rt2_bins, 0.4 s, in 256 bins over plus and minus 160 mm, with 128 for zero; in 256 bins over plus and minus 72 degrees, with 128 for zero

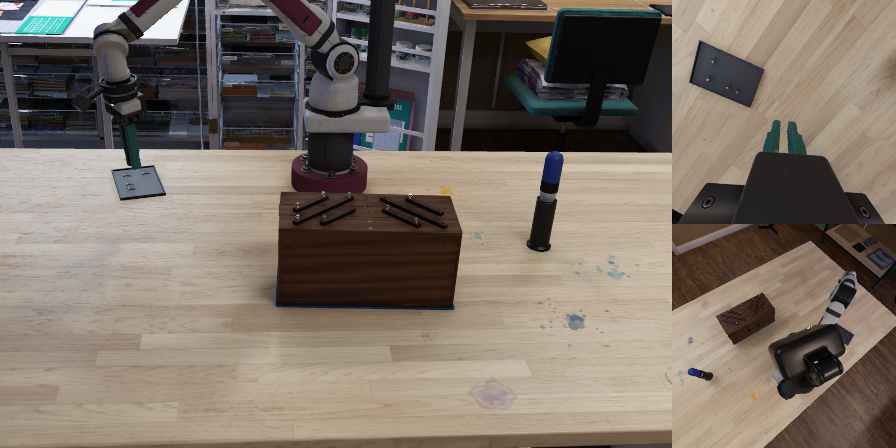R 157 -404 124, -7 8 -99, 83 56 -1, 10. Camera 1669 -161 808, -87 9 -48, 8 100 4

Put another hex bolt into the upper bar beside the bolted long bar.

0 59 119 105 130 129 114 222
